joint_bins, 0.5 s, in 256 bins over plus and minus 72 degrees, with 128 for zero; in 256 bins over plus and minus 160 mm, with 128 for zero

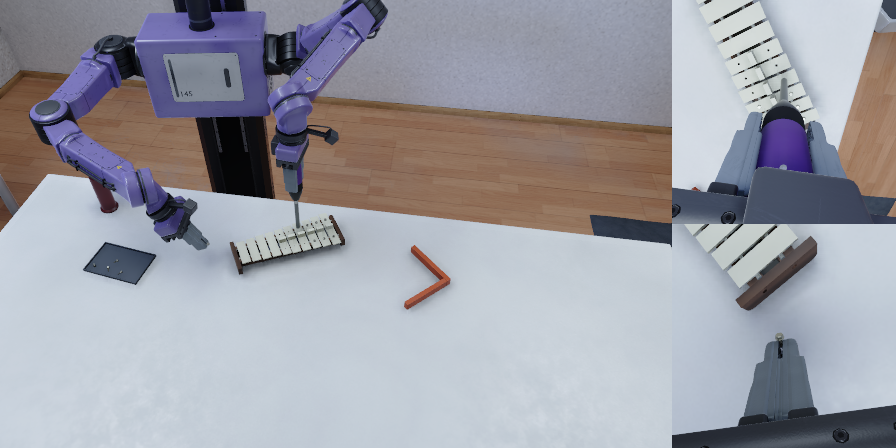R joints 87 22 88 76 84 77 -52, 568 20 58, 0 46 -89, 98 -15 -8, 2. L joints 148 41 34 102 -24 -89 -45, 497 253 190, 1 -2 -100, -97 26 -1, 37. Torso joints 625. Base. Camera 1466 341 1040, -70 1 -72, 2 100 -1

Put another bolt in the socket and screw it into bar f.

114 111 141 114 137 107 113 0 128 128 128 127 128 128 127 79 128 128 128 128
